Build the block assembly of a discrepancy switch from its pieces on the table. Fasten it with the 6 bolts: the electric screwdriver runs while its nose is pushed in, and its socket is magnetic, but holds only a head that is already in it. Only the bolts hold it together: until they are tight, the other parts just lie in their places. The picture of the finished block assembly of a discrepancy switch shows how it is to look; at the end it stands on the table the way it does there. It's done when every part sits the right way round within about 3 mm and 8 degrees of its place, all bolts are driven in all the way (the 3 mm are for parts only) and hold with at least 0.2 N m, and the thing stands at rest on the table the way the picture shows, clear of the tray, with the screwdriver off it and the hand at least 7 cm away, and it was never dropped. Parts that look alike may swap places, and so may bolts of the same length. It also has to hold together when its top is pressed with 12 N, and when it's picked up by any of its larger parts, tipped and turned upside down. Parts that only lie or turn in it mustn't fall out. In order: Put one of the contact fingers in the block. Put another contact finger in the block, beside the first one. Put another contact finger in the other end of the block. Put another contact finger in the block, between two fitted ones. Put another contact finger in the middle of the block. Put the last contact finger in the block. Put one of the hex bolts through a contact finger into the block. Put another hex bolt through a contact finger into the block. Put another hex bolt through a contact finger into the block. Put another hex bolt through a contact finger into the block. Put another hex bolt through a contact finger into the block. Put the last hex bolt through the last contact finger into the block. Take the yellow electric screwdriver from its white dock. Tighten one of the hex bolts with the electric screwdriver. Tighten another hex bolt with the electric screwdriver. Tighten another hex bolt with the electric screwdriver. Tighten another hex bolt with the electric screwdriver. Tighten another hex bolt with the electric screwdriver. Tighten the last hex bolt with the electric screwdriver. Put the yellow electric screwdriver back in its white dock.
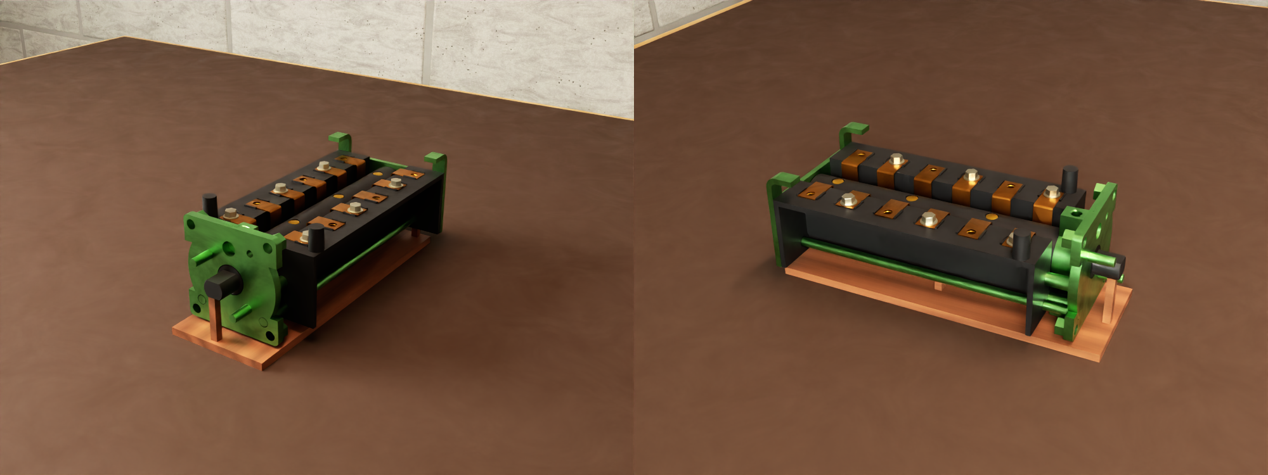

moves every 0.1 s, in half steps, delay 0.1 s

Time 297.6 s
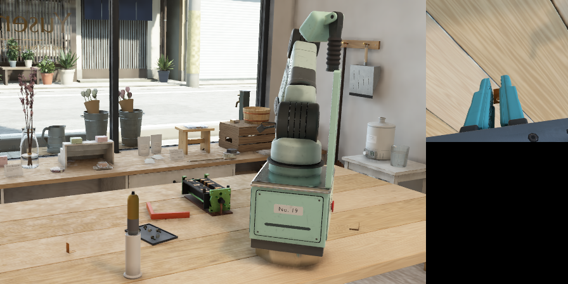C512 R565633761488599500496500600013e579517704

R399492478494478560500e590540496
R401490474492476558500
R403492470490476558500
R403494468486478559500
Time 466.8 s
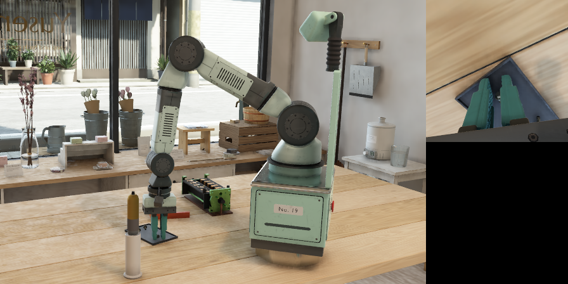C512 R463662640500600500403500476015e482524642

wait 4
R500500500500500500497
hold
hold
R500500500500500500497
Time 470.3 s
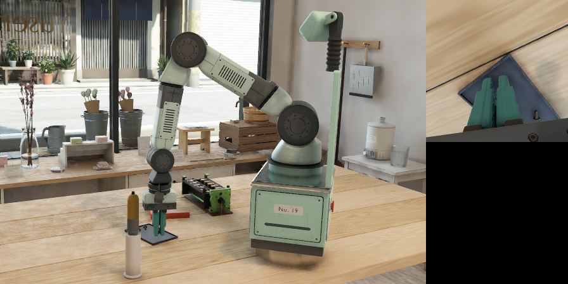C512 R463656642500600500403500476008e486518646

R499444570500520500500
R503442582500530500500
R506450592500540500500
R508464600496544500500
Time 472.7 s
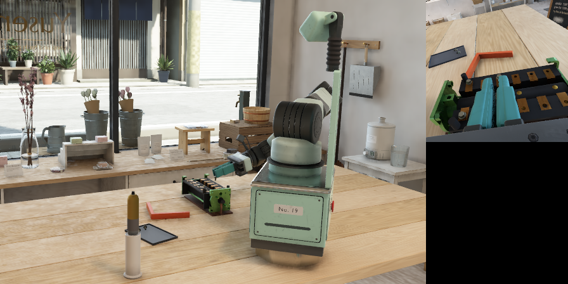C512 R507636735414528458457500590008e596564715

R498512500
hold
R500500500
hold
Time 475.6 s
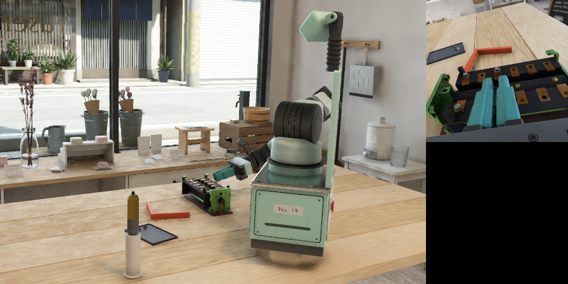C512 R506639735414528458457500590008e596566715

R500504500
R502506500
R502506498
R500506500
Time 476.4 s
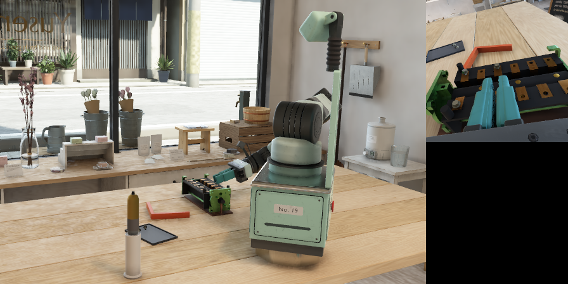C512 R506641734414528458457500590008e596568715

R500500500
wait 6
R502500500
R502502502
hold
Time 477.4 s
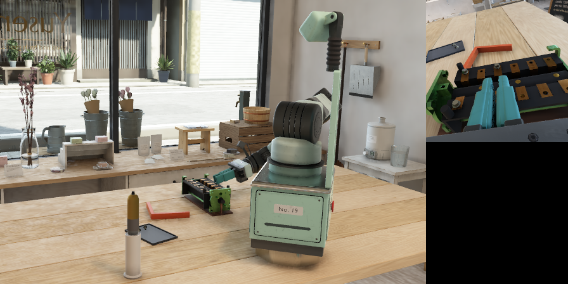C512 R506641735414528458457500590008e596568715

R498502502
R498502500
R500502498
hold
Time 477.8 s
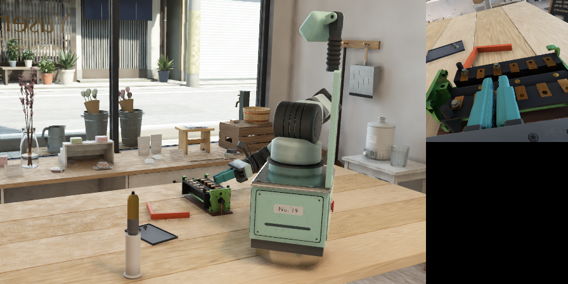C512 R506641735414528458457500590008e596568715

R502502496
R502502498
hold
R500502500
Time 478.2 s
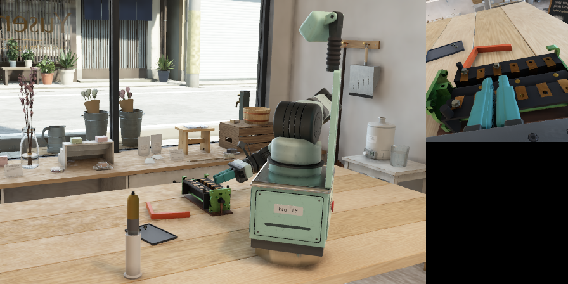C512 R506641735413528458457500590008e596568715

hold
R500502500500500500500
hold
hold
R500502500500500500505
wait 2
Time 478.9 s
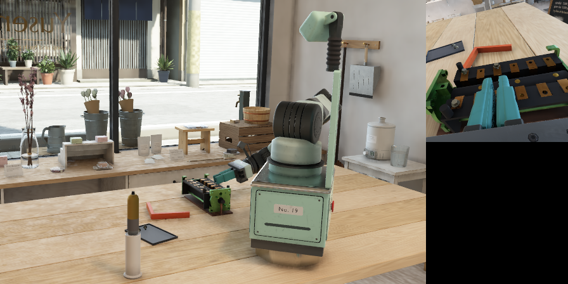C512 R506641735413528459457500590013e596568715

hold
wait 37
R502498500500500500511
R504486500
R504474500500498498500
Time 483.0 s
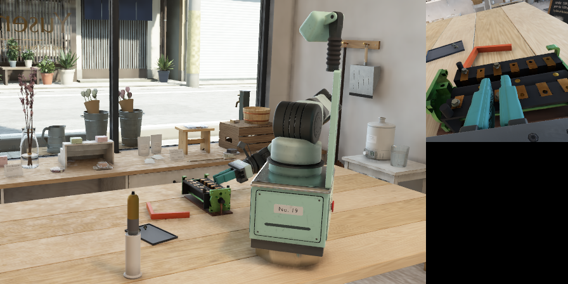C512 R507640735413528459457500590019e597567715

R484472489502490496500
R459476476506482492500
R447484466511468484500
R448488462515454477500
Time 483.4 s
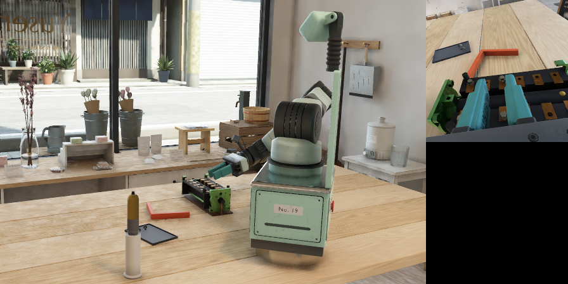C512 R500635730422536449445499583024e588559717

R455492464519446477500
R463494469521444479500
R467496471521442483500e396476506
R471498475522444487500
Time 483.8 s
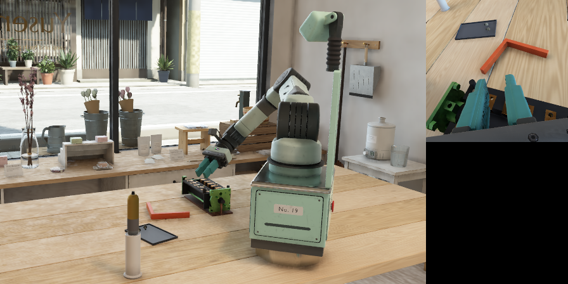C512 R492634723454555430416500554024e564551720

R471500473522442489500
R475502473522444491500
R475502473524444495500
R477500473524442497500
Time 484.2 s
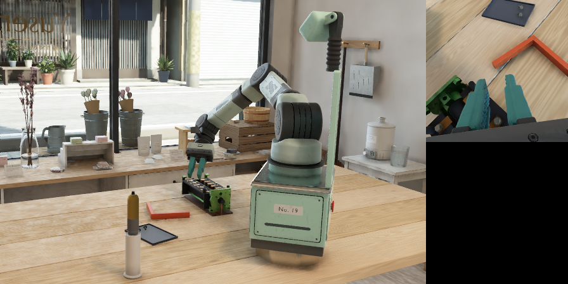C512 R486634717489569428401499514024e544547718

R477500473524442499500e431478479
R479502475524444501500
R479502475524444505500
R479502475522442507500
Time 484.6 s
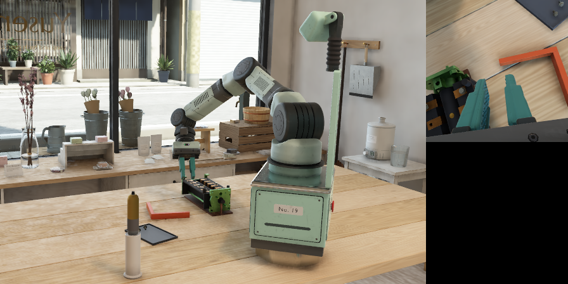C512 R481634712517581443404500471024e531541713

R479502475522442509500
R481502475520442511500e469468475
R481502475519444513500
R481504477517444517500
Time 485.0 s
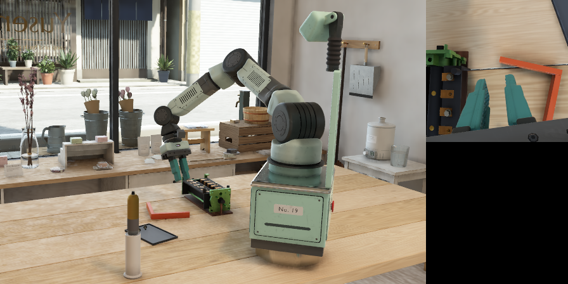C512 R477635707529590467425500433024e523535707

R479504475515442519500
R481502477515442519500
R481502477513444520500e499472484
R481500477509444522500
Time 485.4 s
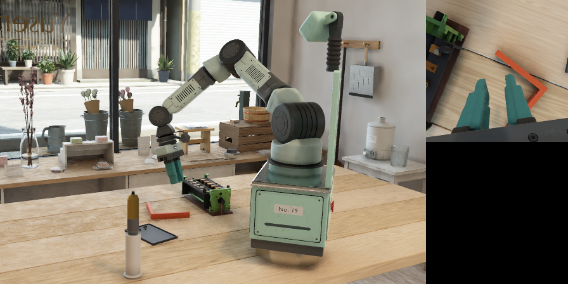C512 R473636701525596489461500408024e521528702

R481500477505444524500
R481502477503442524500
R479502477503440522500
R479502477501442518500e512498506
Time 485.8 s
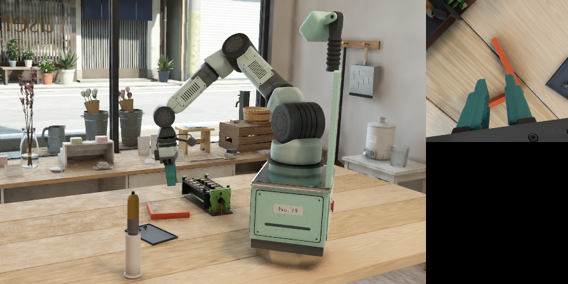C512 R468636696510599500504500400024e523523700

R479502475497442514500
R479504473496440512500
R477506473496440508500
R477506473496438504500
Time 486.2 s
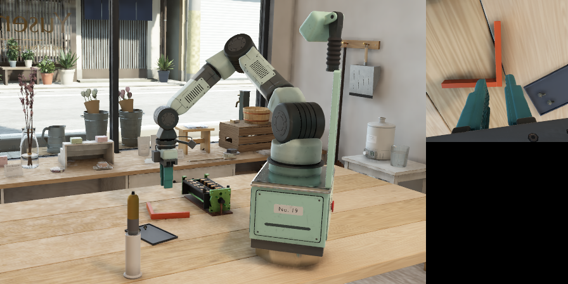C512 R463637690501600500547500412024e524525702

R479508473498438502500e488524508
R479512471500438502500
R479514471500440500500
R477518469500438500500
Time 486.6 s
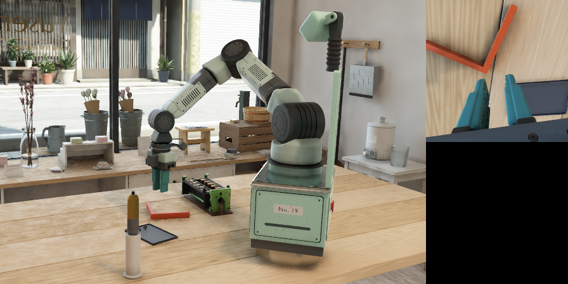C512 R459639684500600500582500443024e520530703

R479520471500438500500e478532503
R479524469500438500500
R477526469500440500500
R477530465500442500500
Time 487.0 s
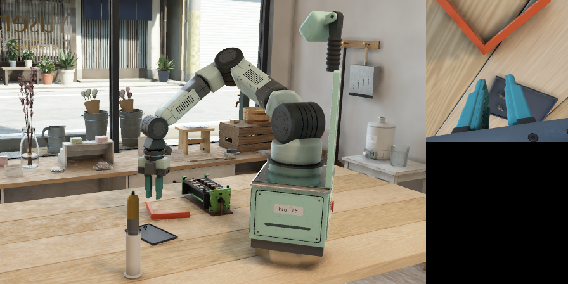C512 R454644678501600500599499485024e515537703

R480536461500450500500e468538493
R480540459500458502500
R483540463500470502500
R489536470500484500500
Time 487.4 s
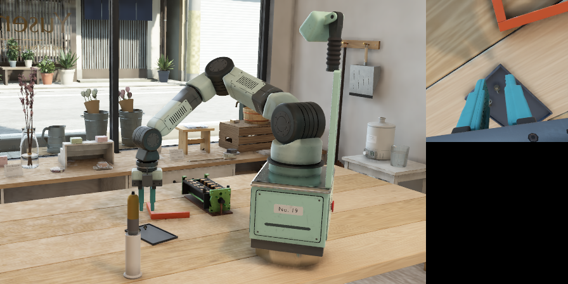C512 R450652669500600500599500517024e507545701

R495530482
R500522494
R500514500
hold
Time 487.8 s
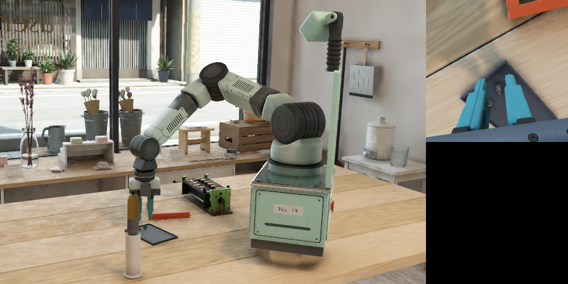C512 R449657667501600500598499520024e504548700

hold
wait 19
R500500500500500500491
R500504500
R502510500
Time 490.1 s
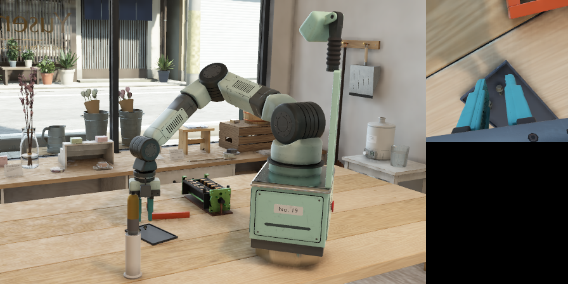C512 R449658667500600500598500520015e504548700

R502516498
R502516500
R500514500
R500510500e500512504
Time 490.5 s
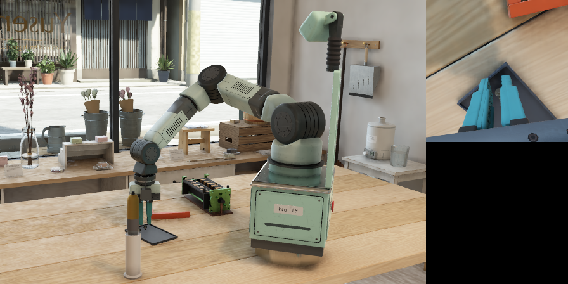C512 R449661667500600500598500520015e503550699

R500508500
R500506502
hold
hold
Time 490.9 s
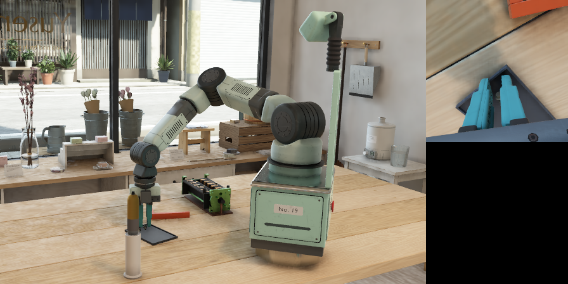C512 R449662667500600500598500520015e503552700

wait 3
R500500500500500500497
hold
hold
R500500500500500500497
hold
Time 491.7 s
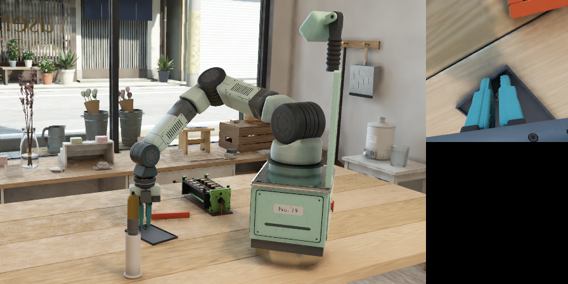C512 R449662667500600500598500520009e503552700

R500500500500500500497
hold
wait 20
R500490500
R500476502
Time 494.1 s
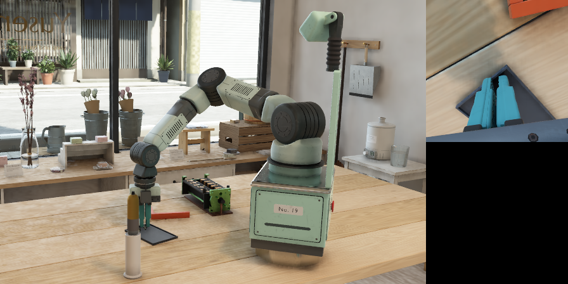C512 R449662667501600500598500520008e504551700

R501462516500502500500
R505454534500506500500
R508444554500516500500
R511438568500530500500e551462524
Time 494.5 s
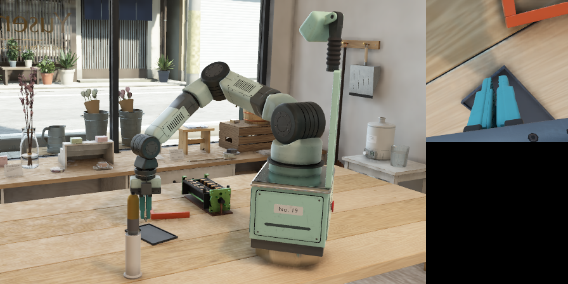C512 R450653672500600500599500516008e509544702

R517440583500540500500
R526452591502548500500
R532466595512552498500e540464508
R532480589526548493500
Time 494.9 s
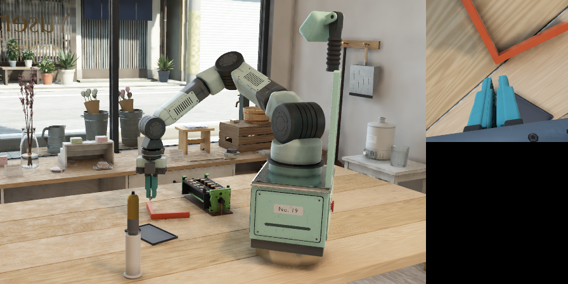C512 R454641690500600502599500485008e520536706

R533486583539544486500
R533488573545540482500
R533488565547538478500e450490462
R535488563547538474500
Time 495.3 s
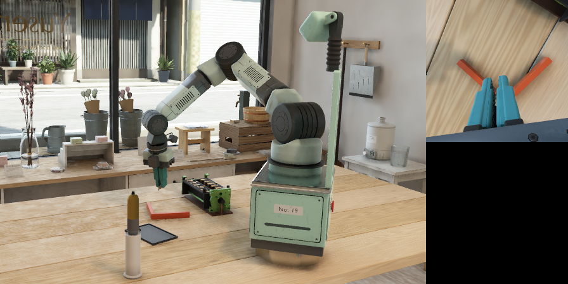C512 R462638707515595527588500453008e514530699

R536490561545536470500
R536490559543536466500
R536492555539536462500
R536492555536536461500
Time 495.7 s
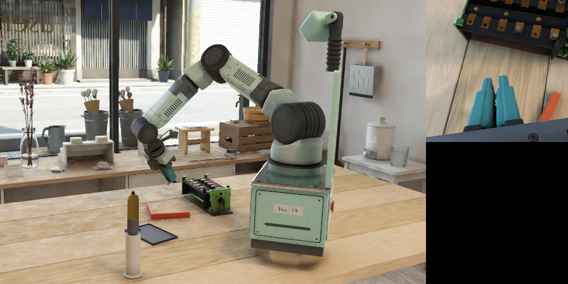C512 R469636720545576547572500431008e501537692

R538490555534536459500e451584486
R540490554530534457500
R542492552526528459500
R542494552521520463500e476578489
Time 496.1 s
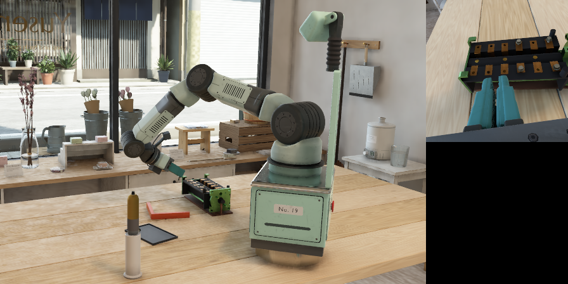C512 R478634732576546545551500414008e492556690

R540498548515514473500
R531506537507506486500
R523516523504502494500
R508522510
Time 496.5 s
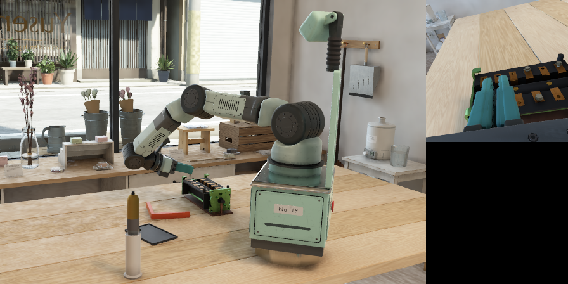C512 R486634742586528542543500410008e492565690

R502520502
hold
hold
hold
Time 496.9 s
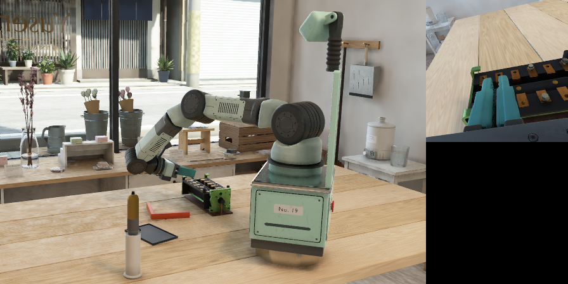C512 R486637742587528542543500410008e491568690

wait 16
R498506498
R498510498
R500510500
R502508502
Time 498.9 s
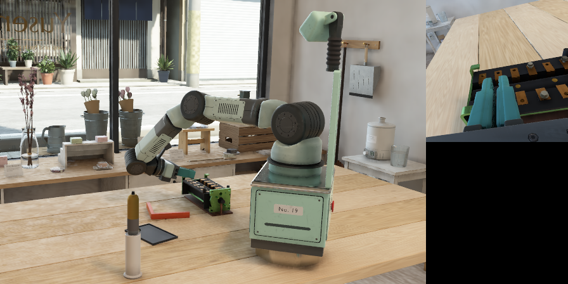C512 R486639742587528542543500410008e491569690

R500506500
R500506500
R500506500
R502508500
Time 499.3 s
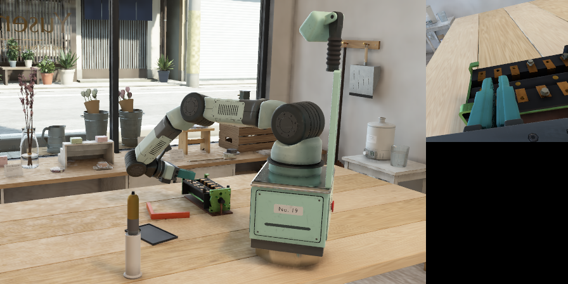C512 R486640742586528542543500410008e491571690

R502508500
R500506500
R500504500
hold
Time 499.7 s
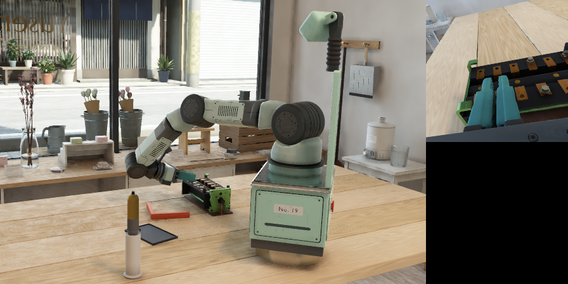C512 R486641742586528542543500410008e491572690

R500500500
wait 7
R498502500
hold
R500502498498500502500
hold
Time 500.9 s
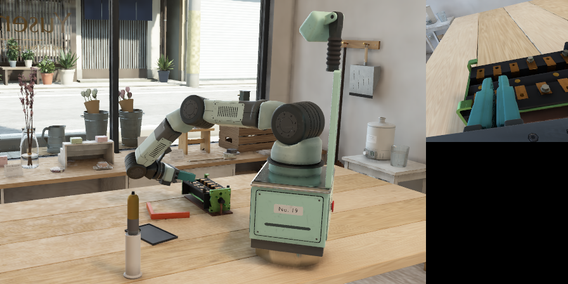C512 R486641742587528542543500410008e491572690

R502502498
R502502500500500500500
R500502502
hold
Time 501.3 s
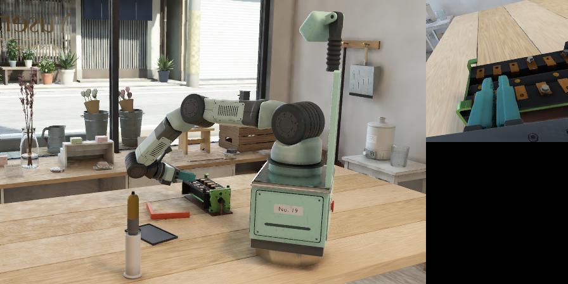C512 R486641742586528542543500410008e491571690

R500502500
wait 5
R500502500500500500505
hold
hold
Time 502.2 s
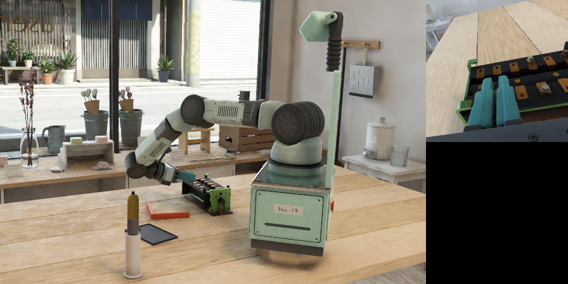C512 R486642742587528541543500410013e491572690

R500500500
hold
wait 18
R500500500500500500511
R498492498
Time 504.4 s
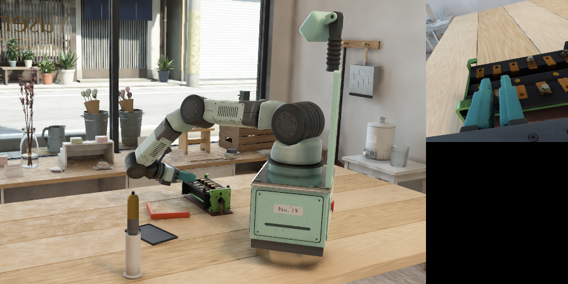C512 R486642742586528542543500410017e491572690

R492480496
R477478483498498504500
R463486465494496508500
R454494452489490520500
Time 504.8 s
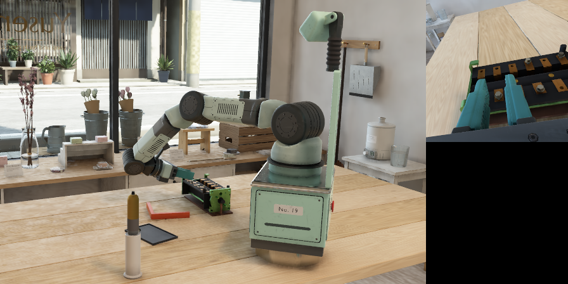C512 R482638738585532542545500411024e489567688

R452504446481482535500
R456506446474476543500e526398511
R458506444470470543500
R460506446468468543500
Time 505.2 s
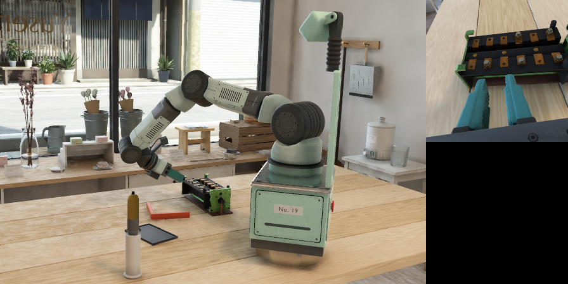C512 R472639726564561547560500420024e493547689

R462506447466468541500
R464506447461470538500e557440530
R464508445459468536500
R466508445459468534500
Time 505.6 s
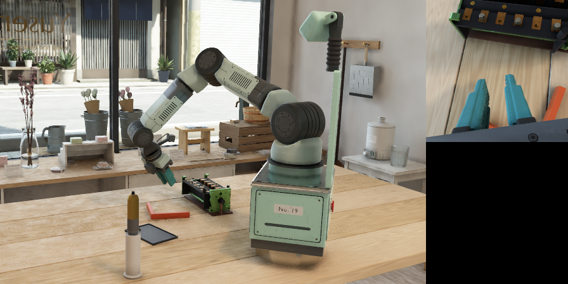C512 R464640714532587538577500437024e505533694

R468508443457468530500
R468510441455468528500e560502546
R468508441455468524500
R467510435453466520500
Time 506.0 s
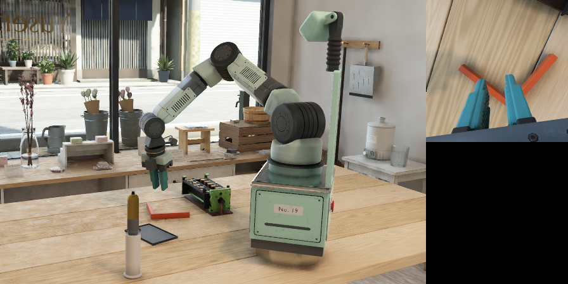C512 R457642701506599513590500457024e516533702

R467512425455462516500
R467512415466458511500e507552526
R466512407482456505500
R470518407494456500500
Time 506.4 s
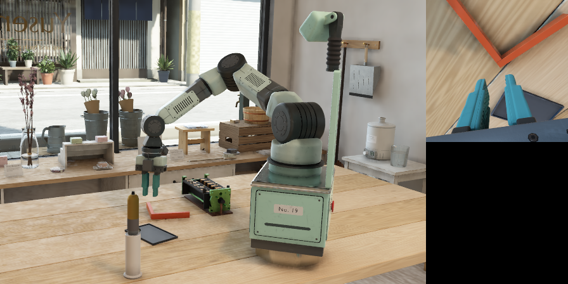C512 R450644683499599489599500487024e517542706

R477526415498460500500
R483532429500470500500e455528480
R487536436500478500500
R492534444500486500500
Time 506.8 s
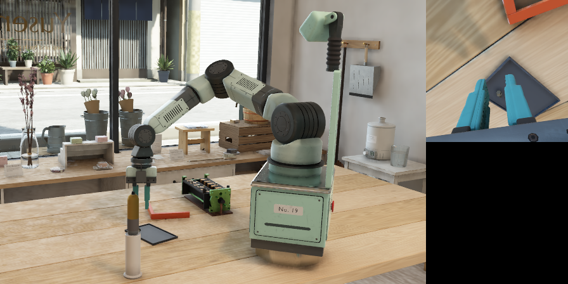C512 R445651667502599488599499511024e507547701

R496530454
R499526472500498500500
R499522486
R502516496
